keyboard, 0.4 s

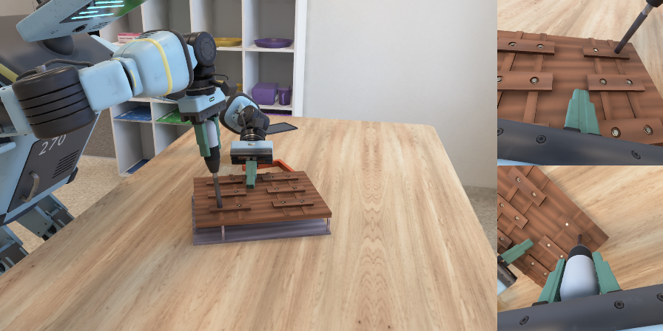R -86 315 877, 13 99 -4, -44 2 -90, 36. L 2 454 993, -5 55 -83, -100 3 8, 0. Base. Camera 1286, 0 38 93, 100 1 0

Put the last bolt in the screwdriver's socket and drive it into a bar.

R> x10
